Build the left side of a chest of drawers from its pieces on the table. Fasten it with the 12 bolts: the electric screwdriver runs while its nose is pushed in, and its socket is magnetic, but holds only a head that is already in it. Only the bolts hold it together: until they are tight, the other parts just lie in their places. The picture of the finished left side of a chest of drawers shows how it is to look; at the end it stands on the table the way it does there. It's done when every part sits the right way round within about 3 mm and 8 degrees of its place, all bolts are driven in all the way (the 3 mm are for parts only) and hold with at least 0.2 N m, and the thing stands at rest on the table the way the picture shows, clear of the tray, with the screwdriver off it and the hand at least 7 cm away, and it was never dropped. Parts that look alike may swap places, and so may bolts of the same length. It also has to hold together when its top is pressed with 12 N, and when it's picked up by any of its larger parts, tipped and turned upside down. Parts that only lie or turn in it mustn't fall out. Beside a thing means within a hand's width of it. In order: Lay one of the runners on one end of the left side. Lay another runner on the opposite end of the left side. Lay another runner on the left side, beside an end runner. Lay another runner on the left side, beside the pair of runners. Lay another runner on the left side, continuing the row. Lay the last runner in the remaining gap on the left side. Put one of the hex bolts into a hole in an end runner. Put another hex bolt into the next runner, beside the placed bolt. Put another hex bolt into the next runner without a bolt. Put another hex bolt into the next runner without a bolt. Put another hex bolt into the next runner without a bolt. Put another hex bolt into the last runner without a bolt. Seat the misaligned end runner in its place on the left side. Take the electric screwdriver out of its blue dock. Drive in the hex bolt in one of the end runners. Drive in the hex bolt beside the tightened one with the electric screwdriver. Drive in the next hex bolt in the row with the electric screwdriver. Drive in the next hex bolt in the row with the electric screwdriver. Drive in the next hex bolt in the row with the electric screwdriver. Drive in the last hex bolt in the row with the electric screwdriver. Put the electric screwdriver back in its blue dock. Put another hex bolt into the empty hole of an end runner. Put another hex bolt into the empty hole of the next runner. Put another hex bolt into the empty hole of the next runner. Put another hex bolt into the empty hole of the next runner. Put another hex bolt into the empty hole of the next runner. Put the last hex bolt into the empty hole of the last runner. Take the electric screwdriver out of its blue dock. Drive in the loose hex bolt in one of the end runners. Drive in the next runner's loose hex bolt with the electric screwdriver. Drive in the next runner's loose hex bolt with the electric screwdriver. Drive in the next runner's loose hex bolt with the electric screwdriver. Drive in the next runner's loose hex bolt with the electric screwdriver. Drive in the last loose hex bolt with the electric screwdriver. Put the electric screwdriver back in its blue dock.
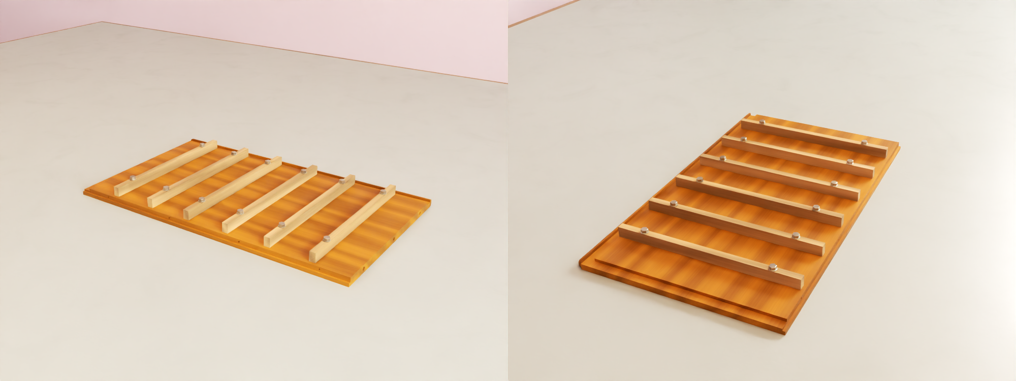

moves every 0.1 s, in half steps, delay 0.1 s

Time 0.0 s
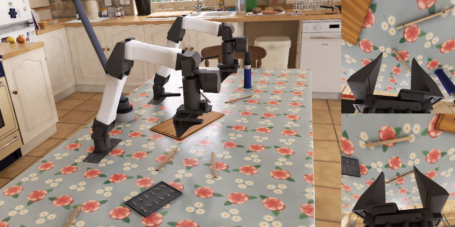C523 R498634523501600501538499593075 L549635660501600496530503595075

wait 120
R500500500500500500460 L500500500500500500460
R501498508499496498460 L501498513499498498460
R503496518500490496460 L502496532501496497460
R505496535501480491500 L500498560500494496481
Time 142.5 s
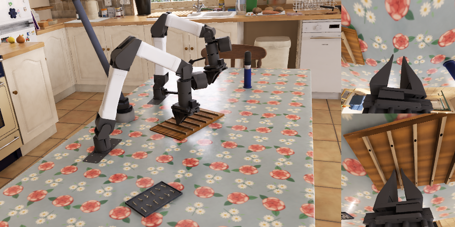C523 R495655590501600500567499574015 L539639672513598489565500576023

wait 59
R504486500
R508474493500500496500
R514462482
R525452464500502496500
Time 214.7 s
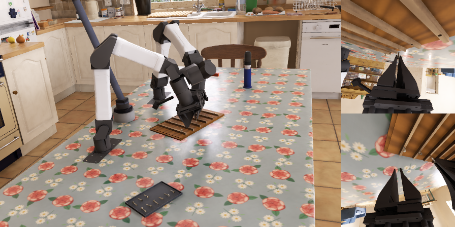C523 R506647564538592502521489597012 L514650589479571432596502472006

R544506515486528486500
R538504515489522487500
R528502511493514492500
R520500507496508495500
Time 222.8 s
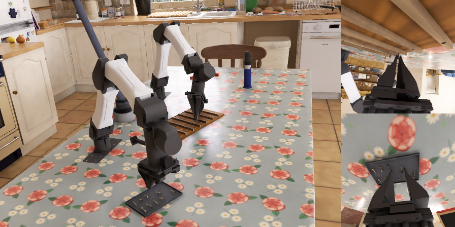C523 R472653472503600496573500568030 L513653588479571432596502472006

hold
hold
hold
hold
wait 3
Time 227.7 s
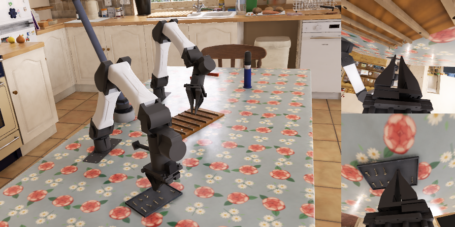C523 R474656473503600498570499572002 L510643586471566430594508468012

R541448550503478480500 L455456468485516538500
R551460568506472476500 L458456469486518540500
R547470582509468475500 L459460471486520540500
R546478589511466474500 L464468473485520538500
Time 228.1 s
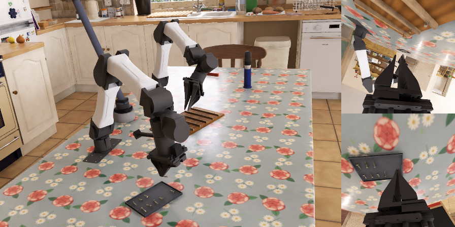C523 R482648482515599501558490581002 L502634580450550429586524456012

R546478594511466474500 L464474475483518539500
R542476595511466474500 L463478478484518536500
R538474597511464472500 L463478478485520534500
R530474598511464472500 L471484475489516526500
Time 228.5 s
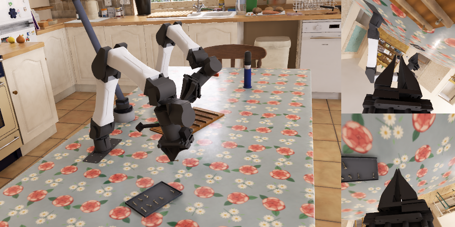C523 R490644499529595513537477590002 L495630577432530433573538443012

R526474597511464472500 L476488471492510518500
R519474598513464473500 L481490473
R514474600513464473500 L484492476
R507476600513466473500 L489496483499504503500
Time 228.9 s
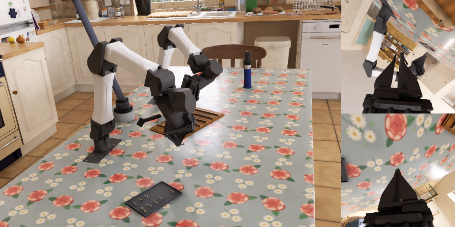C523 R495640517539588527511466594002 L492627573426521436566542438012

R505476601513466473500 L490500487
R502476603513464473500 L494500491
R499476601513464473500
R492476600515464473500
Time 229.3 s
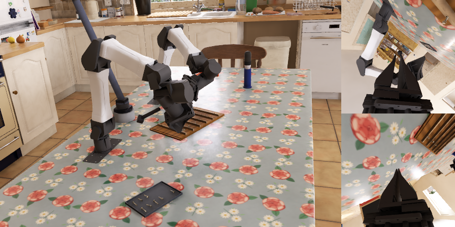C523 R496636535544579543484460590002 L491627571426520436565542437012

R485476598515464473500
R479478594515464473500
R474478592516466474500
R471482585516468476500
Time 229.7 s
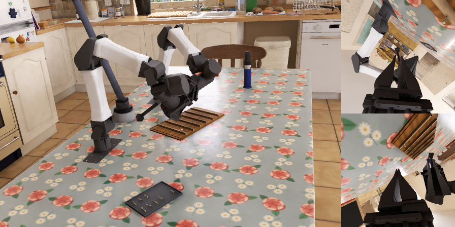C523 R493632553544567559458457580002 L491627571426520436565542437012

R470484581516468476500
R472488565513474480500
R475490551511480485500
R482492531506486489500
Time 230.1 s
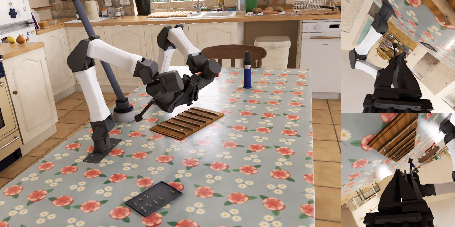C523 R488630566540556572439457567002 L491627571426520436565542437012

R490494519
hold
hold
hold
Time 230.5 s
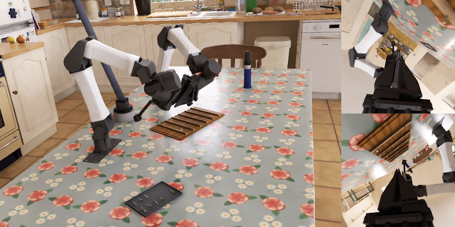C523 R486629568539554575435458564002 L491627571426520436565542437012

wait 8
L495502493
L494502491
L493500488
L492500486
L492500484
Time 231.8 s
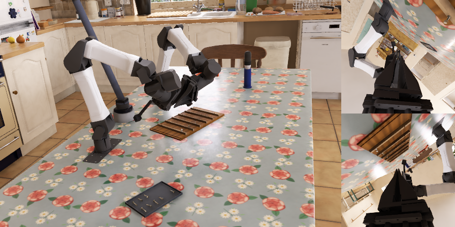C523 R486629568539554575435458564002 L490627571425520437565543437012

L493500483
L496502484
L497502486
hold
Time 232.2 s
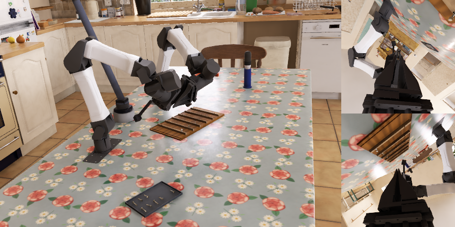C523 R486629568539554575435458564002 L489626569425519437564543436012

hold
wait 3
L498504490499500498497
hold
L499504492499500498497
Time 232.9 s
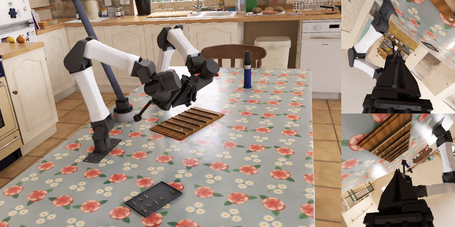C523 R486629568539554575435458564002 L489626569425519437564543436008

hold
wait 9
R498500505501498497514
R498500505501498497510
hold
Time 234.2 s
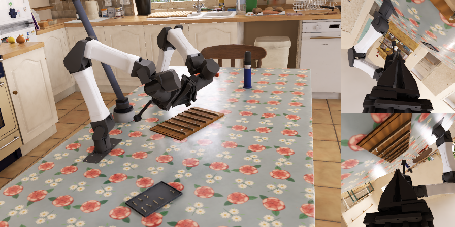C523 R486629568539554575435458564014 L489626569425519437564543436006

hold
hold
L506500500500496496500
L516498507502490493500
L525504514506484487500
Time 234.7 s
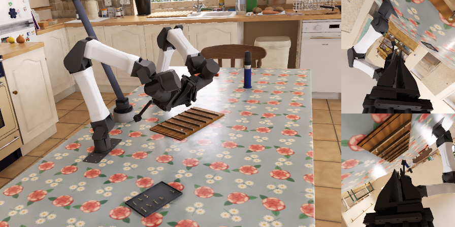C523 R486629568539554575435458564012 L489627569426521436566542438006

L537510518507476480500
R495496498 L551514521509470475500
R489496487501500497500 L557516525512468471500
R485498478501502502500 L559520529513466473500
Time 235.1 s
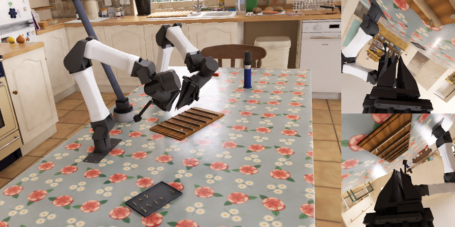C523 R485629568538554575435458563012 L496631572441534427580537453006

R486504469496504506500 L557524536515466473500
R489510477493508514500 L556526544518466474500
R499518486489510521500 L559524546518466474500
R508524493484516526500 L559522552516468474500
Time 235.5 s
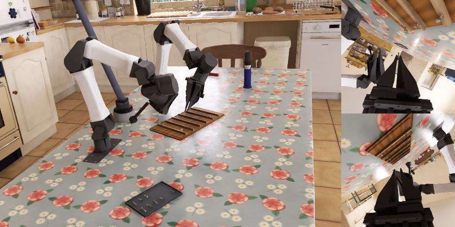C523 R483632564537560571442456568012 L506636578464550421593527475006

R516528496481518527500 L556522555516468474500
R522528500480520525500 L558522559517468472500
R528530500479524523500 L558520561517468472500
R530528501479528519500 L555516562518468474500
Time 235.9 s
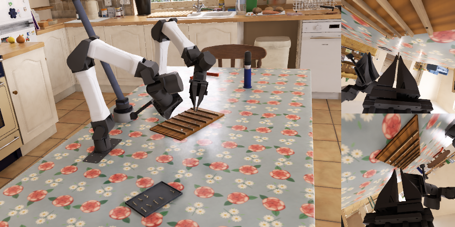C523 R486637563535573559460455580012 L516641588489563423599514497006

R533524502479528517500 L548514563516470476500
R536522505480530514500 L533514551512476480500
R539522506481532512500 L517518536507482486500
R542520507482534509500 L505524517506488493500
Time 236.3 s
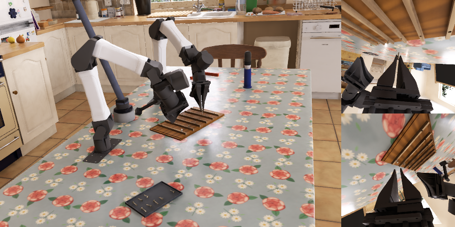C523 R491642564536582543481461590012 L522645597508570429599502513006

R544518508483536505500 L501532508506492498500
R547516511484536502500 L496528500
R549512515485538500500 L492528497
R550510517488538496500 L490526497
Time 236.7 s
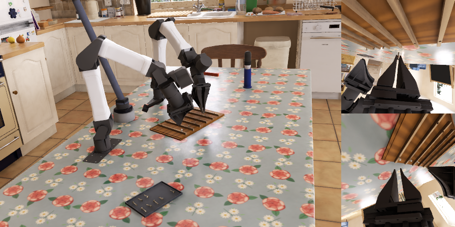C523 R498645566542587526504469595012 L522648598511570430599501516006

R550508519489540494500 L491524499
R552506523492540490500 L492520501
R553502524493540488500 L494516500503500501500
R553500524495538487500
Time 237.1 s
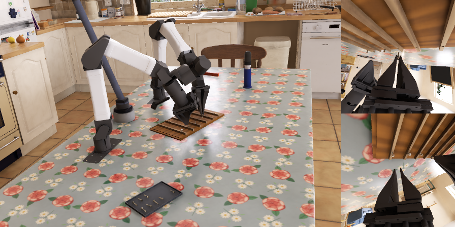C523 R506647570550586510528473592012 L522650597511571430599501516006

R550498523497534486500
R543498522499528487500
R533496519500522489500
R525496514499514492500
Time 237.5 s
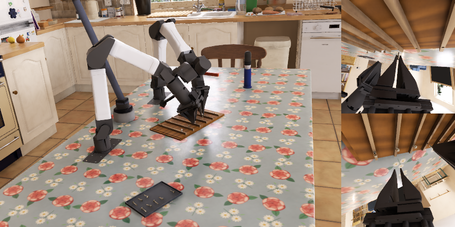C523 R512647573557582500543471586012 L522651597510571430599501516006

hold
R513496506
hold
hold
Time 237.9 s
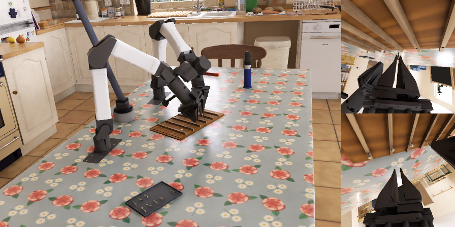C523 R513647574558582498545470585012 L522651597510571430599501516006

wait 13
R508498503501502497518
R510498492500502500500 L496512500
R509502475497502503500
R512502448495502509500 L496516500
R512504416492506512500 L496518500
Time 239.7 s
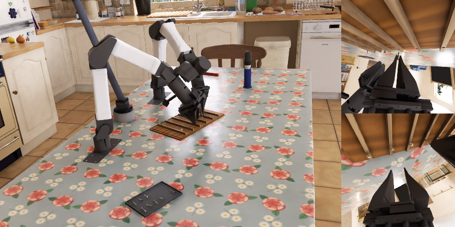C523 R514647572557582497545472585030 L521651597510571430599501516006

R511504392491508514500 L494518500
R504506385490508517500 L493514498
R497504383492508518500
R490502381493508520500 L496512500
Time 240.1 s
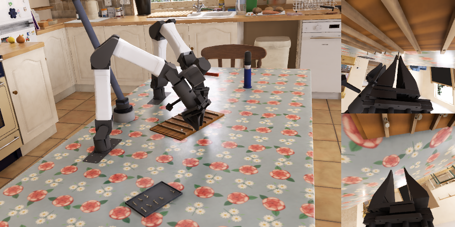C523 R515648552549587488552482583030 L521652597510571430599501516006

R485502381495508519500
R479502381497508519500
R472502384499508520500
R465500383501508519500
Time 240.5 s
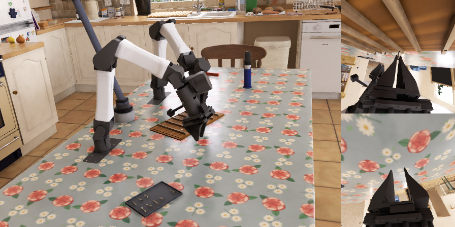C523 R512648530537591482559492581030 L521652597510571430599501516006

R459498385503508518500
R450498391503508518500
R444500395505508519500
R438502402507506517500
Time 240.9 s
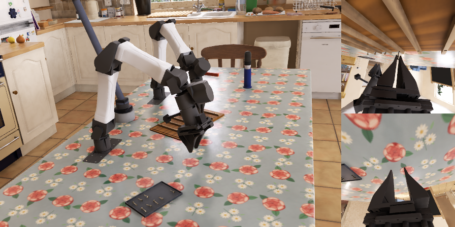C523 R504648509525595480564499577030 L521652597510571430599501516006

R432502404508506516500
R428502406510506515500
R424502410511508513500
R417500415513508512500
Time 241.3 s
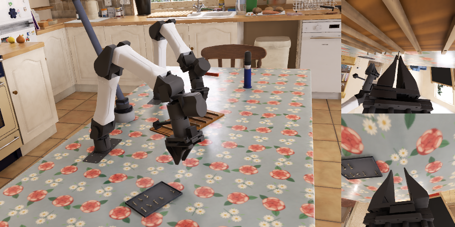C523 R491648491515598484567502574030 L521652597510571430599501516006

R410500424513506512500
R407500427514506509500
R408502435514506509500
R413502444514506507500
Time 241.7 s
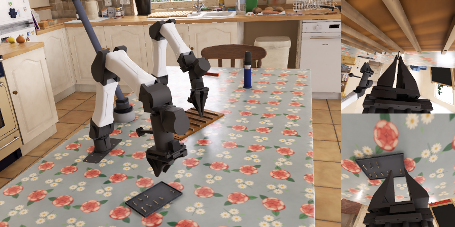C523 R474648476507599490571502571030 L521652597510571430599501516006

R433512462513506506500
R455526479512504502500
R479534491
R501532502504500500500
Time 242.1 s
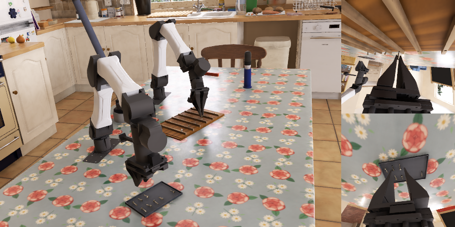C523 R463651469503600496573500568030 L521652597510571430599501516006

R507528506
hold
R505518507
hold
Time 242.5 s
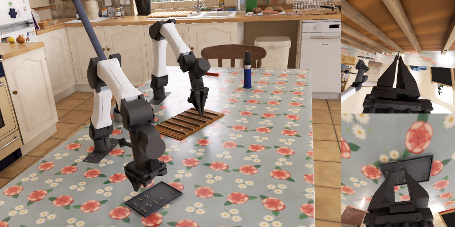C523 R463653469504600496573500568030 L521652597510571430599501516006

hold
hold
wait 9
R505514507503500501496 L502500499500500500500
R505518507503502503500 L507482497497500499500
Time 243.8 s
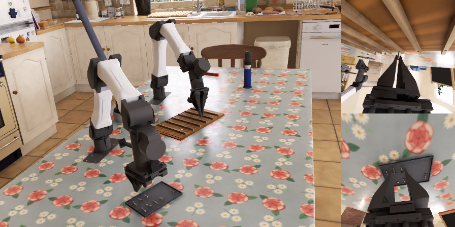C523 R463653469504600496573500568026 L521652597510571430599501516006

R505522507503502503496 L512468497495500498500
R506524509501502504500 L514458499
R505524507501502502496 L520450501
R505526507 L520448501
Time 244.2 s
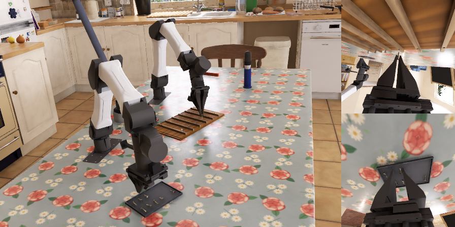C523 R464656470503600497574500567018 L522649598510571430599502516006

R506526504501502502496 L511466500497500497500
R504528505 L497496499500500500500
R504526505501500504495 L491516499503500501500
R502524506503500503500 L492522501
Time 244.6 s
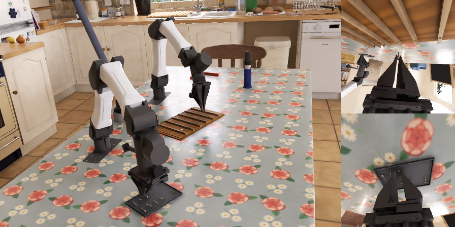C523 R465659469503600496575500567008 L523646598511570429599501516006

R500520506503500503497 L489528500
R500516506 L487530501
R500516506501500504497 L490528502
L494522500
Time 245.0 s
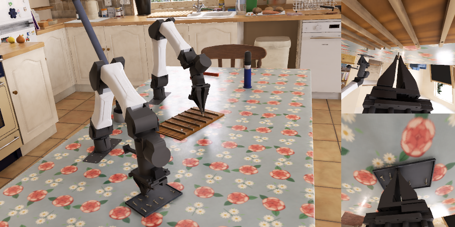C523 R465659469503600496575501567002 L522649598511570430599501516006

R500516506503500501500 L496518500
R500516506503500501505 L496516500
hold
L494514500
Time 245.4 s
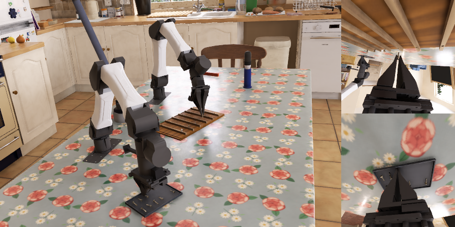C523 R465659469502600496574501567002 L522650597511570430599501516006

hold
hold
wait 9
L497514499
L496516500
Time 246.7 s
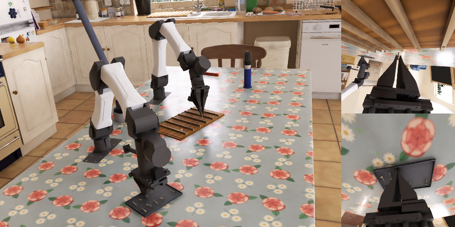C523 R465659469502600496574501567002 L521650597511570430599501516006

L496518500
L496516500
L496516500
hold
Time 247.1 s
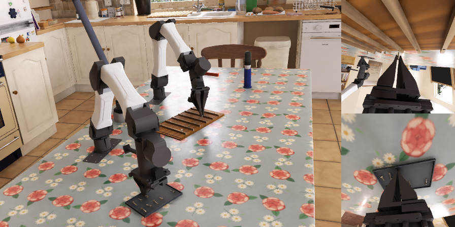C523 R465659469502600496574501567002 L521652597510570430599501516006

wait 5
L496512501
hold
L496514501
L496516501
L496516500
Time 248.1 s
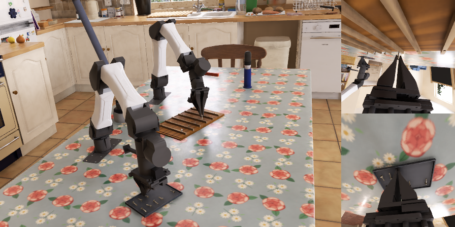C523 R465659469502600496574501567002 L521652597511570430599501516006

L496514500
hold
L496512501
hold
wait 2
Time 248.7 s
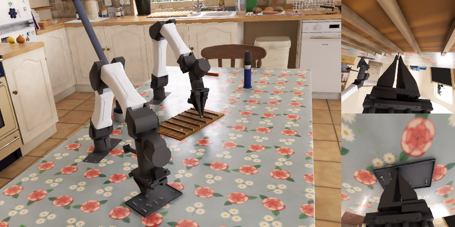C523 R465659469502600496574501567002 L521653597510570430599501516006

hold
hold
L496512501
hold
L496512501503500501504
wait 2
L498510501
hold
L496508501
L497502499500500500505
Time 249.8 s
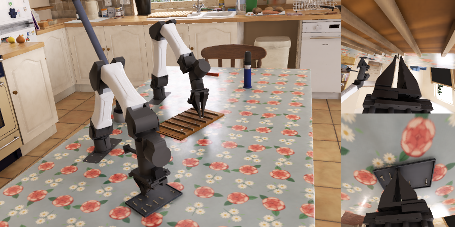C523 R465659469502600496574501567002 L521653597510571430599501516010

L500490496499500498500
L503476492497500497500
L506464493
L506450493
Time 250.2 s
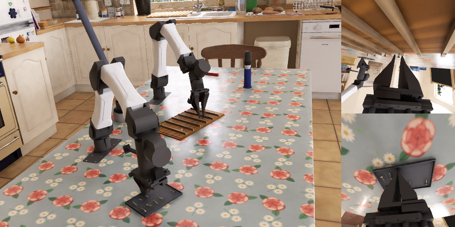C523 R465659469502600496574501567002 L521653597510571430599502516015

L503444492
L503448492494500496500
L505462496
hold
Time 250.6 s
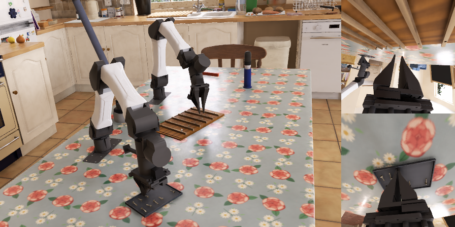C523 R465659469502600496574501567002 L521646597511570429599501516015

hold
hold
L501486497
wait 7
R500514506 L501486497499500498497
R503498503500502500500 L494488491498504501500
R509476496499502496500 L488492481496510506500
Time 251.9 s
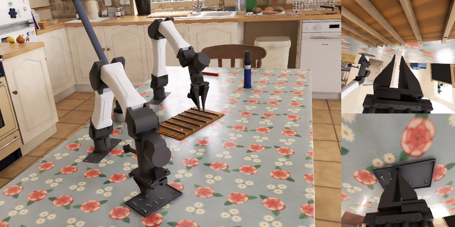C523 R465659469502600496574501567002 L521646597511570429599501516012

R514456499497498493500 L475488469494520511500
R521442505496492491500 L464484458491528516500
R530444521499486487500 L455478456491532521500
R541450540502480484500 L449474453491534525500
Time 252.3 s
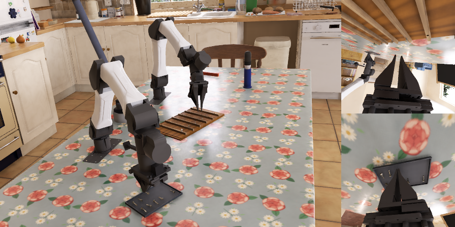C523 R466655471504600497573499568002 L517643592498566425600508504012

R554458556503474480500 L449470458489536526500
R561466568503470475500 L450468460487536527500
R559472580508468476500 L449468462485536527500
R555478586509468475500 L450470466483534528500
